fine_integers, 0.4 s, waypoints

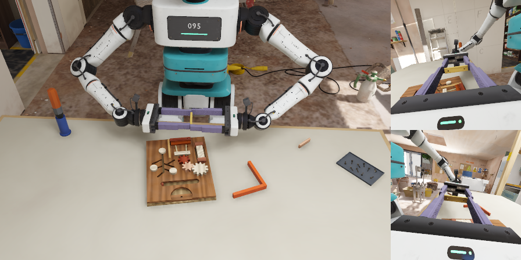R 360 -11 150, 0 100 0, 100 0 2, 73. L 361 13 151, 0 -100 0, -100 0 -1, 87. Base. Camera 1364 76 975, -75 -4 -66, -6 100 0
36031,-1150,14982,-11960,-12231,-12240,7331,36082,1259,15064,12082,-12148,12126,8721,0,0,0

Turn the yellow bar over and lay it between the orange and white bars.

36011,-1044,15014,-11912,-12242,-12201,6894,36039,1650,15075,12207,-12234,12056,8733,-29,0,0
